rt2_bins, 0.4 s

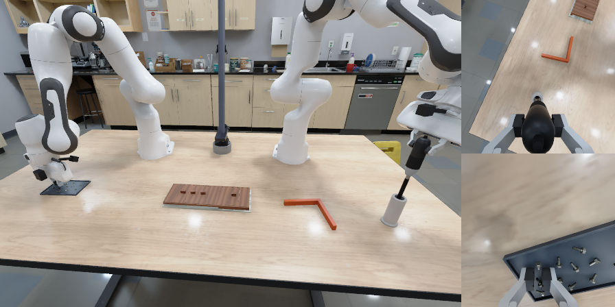R 373 -645 17, 0 0 -100, 32 95 0, 9. L 479 611 273, 18 -49 -85, -94 -35 0, 33. Camera 1050 144 532, -88 -8 -46, -9 100 -1

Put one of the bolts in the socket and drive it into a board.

0 128 128 128 128 128 128 224 122 87 156 129 129 106 251
